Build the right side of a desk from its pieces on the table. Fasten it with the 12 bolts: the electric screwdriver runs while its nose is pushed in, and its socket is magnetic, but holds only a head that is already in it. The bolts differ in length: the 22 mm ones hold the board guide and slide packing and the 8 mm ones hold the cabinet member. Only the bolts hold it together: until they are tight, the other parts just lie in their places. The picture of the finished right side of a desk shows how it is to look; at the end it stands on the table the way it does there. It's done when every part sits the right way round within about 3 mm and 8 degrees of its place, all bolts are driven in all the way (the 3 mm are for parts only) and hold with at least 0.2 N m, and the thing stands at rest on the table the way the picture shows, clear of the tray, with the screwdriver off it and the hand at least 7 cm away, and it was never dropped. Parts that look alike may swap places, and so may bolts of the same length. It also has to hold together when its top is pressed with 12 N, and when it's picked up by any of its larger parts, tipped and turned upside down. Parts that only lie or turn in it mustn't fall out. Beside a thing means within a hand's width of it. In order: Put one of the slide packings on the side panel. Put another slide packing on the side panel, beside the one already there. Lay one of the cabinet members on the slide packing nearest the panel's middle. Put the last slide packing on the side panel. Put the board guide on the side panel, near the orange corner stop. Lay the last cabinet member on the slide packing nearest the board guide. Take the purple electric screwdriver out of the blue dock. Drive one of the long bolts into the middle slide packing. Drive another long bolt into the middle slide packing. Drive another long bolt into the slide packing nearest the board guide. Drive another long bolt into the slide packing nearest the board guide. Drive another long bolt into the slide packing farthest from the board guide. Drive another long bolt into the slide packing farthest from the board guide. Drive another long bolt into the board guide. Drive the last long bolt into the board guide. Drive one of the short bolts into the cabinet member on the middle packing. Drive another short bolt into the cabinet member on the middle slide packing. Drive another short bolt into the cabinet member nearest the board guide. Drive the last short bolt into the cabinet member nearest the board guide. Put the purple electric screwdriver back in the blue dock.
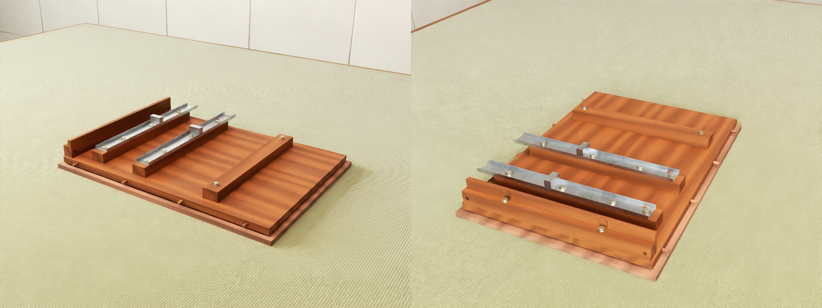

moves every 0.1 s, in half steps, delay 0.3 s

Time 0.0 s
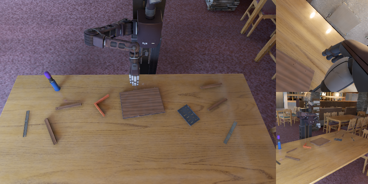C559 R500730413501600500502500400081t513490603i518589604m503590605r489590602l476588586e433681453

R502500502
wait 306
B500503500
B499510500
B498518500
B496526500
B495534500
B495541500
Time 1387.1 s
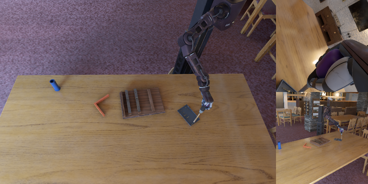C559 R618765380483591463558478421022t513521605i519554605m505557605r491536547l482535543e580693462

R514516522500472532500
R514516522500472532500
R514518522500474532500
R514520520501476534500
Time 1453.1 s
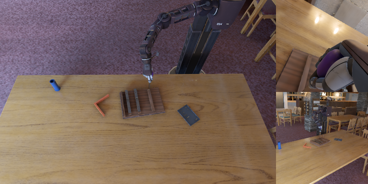C559 R526747427526597499493500400020t514523604i519553604m505557604r491536547l482535543e547691508

hold
hold
hold
hold
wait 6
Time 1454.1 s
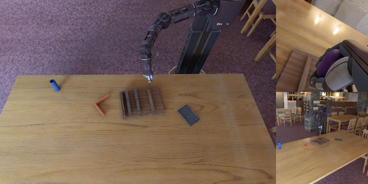C559 R526747427526597499493500400020t514523604i519553604m505557604r491536547l482535543e547691508

Ri500498500
Rt499516495
hold
hold
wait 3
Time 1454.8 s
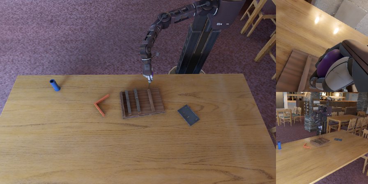C559 R526747427526597499493500400019t513523604i519553605m505557604r491536547l482535543e547691508

hold
Rt500516495
hold
hold
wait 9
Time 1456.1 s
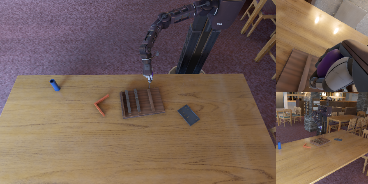C559 R526747427526597499493500400019t513523604i519553605m505557604r491536547l482535543e547691508

hold
Ri499498499
hold
hold
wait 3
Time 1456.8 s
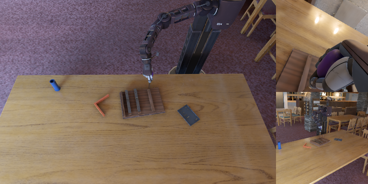C559 R526747427526597499493500400020t513523604i519553604m505557604r491536547l482535543e547691508

hold
hold
hold
hold
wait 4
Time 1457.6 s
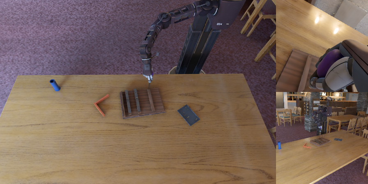C559 R526747427526597499493500400020t513523604i519553604m505557604r491536547l482535543e547691508

hold
hold
hold
hold
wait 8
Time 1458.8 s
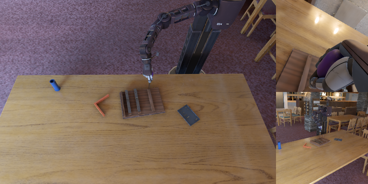C559 R526747427526597499493500400020t513523604i519553604m505557604r491536547l482535543e547691508

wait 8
Rm500488495
hold
hold
Ri500499500
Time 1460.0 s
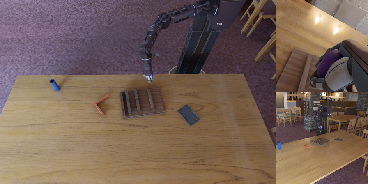C559 R526747427526597499493500400020t513523604i519553604m505557604r491536547l482535543e547691508

hold
Ri500498500
hold
hold
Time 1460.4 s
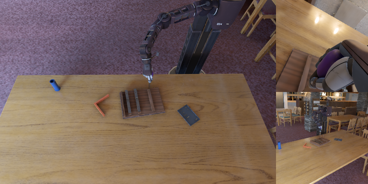C559 R526747427526597499493500400020t513523604i519553605m506557604r491536547l482535543e547691508

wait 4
R504496502
hold
R506496504
R508498506
R508500506
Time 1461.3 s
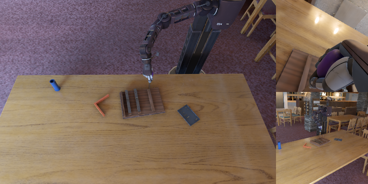C559 R526747427526597499493500400020t513523604i519553605m506557604r491536547l482535543e547691508

R504502506
R502500502
R502500500
R504500500
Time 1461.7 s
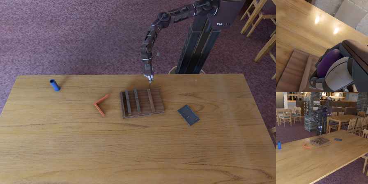C559 R527748428526597499493500400020t513523604i519553605m506557604r491536547l482535543e547690510

R502502502
hold
R502500500
R502500500i500498499
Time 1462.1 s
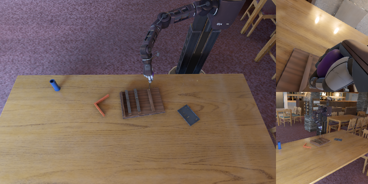C559 R527749428526597499493500400020t513523604i519553605m506557604r491536547l482535543e547691509

R504502500t501516495
R504504502
R504506502
R502496502
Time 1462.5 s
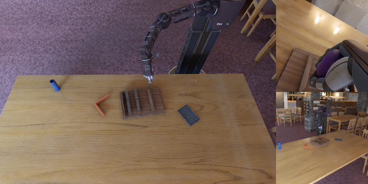C559 R526749428526597498493500400019t513523604i519552605m506557604r491536547l482535543e547691509

hold
Rt499516495
hold
hold
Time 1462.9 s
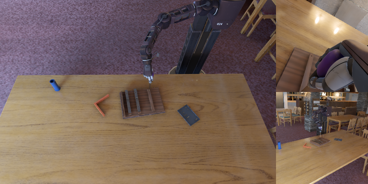C559 R527749428526597498493500400019t514523604i519553604m506557604r491536547l482535543e547691509

R504496502
hold
hold
hold
hold
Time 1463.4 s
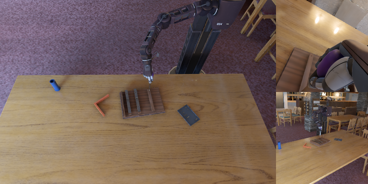C559 R527749428526597499493500400019t514523604i519553604m506557604r491536547l482535543e547691509

hold
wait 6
Ri500499500
hold
hold
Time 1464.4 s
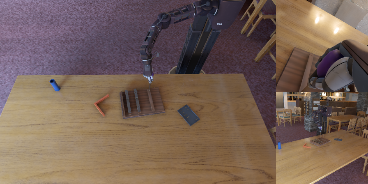C559 R527749428526597499493500400020t514523604i520553605m506557604r491536547l482535543e547691509

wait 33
Rm499489496
hold
hold
Ri499498499
hold
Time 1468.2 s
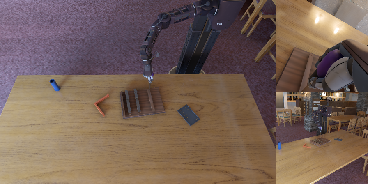C559 R527749428526597499493500400020t514523604i520553605m506557604r491536547l482535543e547691509

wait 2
R502496502i500498500
Rt499516495
R500494502
R498494504
R498496504
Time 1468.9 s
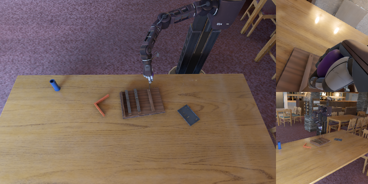C559 R526749428526597499493500400020t514523604i519553605m505557604r491536547l482535543e547691509

R498498502
R500500502
R502500502
R502502502
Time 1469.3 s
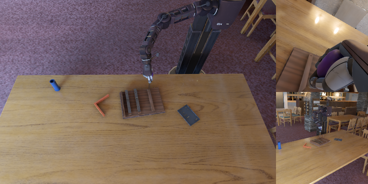C559 R526749428526597498493500400019t514523604i519553605m505557604r491536547l482535543e548691509

R502494502
hold
hold
hold
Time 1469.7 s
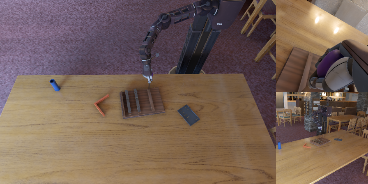C559 R525750428526597499493500400019t514523604i519553605m505557604r491536547l482535543e548692508

hold
hold
hold
hold
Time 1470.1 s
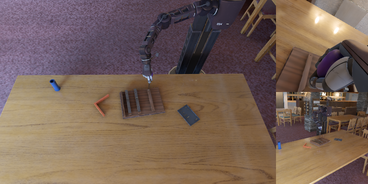C559 R525749428526597498493500400019t514523604i519553605m505557604r491536547l482535543e548691509

hold
hold
Rt499516495
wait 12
Ri500498499
hold
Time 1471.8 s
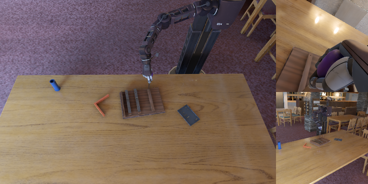C559 R525749428526597499493500400019t513523604i519552604m505557604r491536547l482535543e548691508

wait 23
Rm499488495
hold
hold
hold
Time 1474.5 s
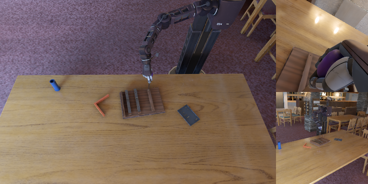C559 R525749428526597499493500400019t513523604i519552604m505557604r491536547l482535543e548691508

hold
hold
hold
hold
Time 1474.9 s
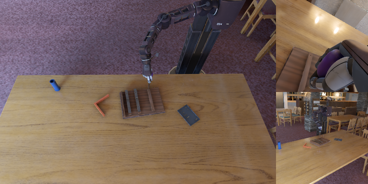C559 R525749428526597499493500400019t513523604i519552604m505557604r491536547l482535543e548691508

hold
hold
R504494500
hold
R506494500
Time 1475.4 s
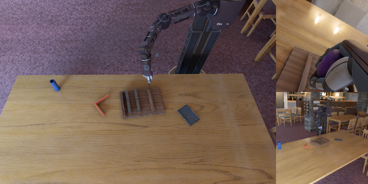C559 R525749428526597499493500400019t513523604i519552604m505557604r491536547l482535543e548691508

R508496500
R508496500
hold
R504498502
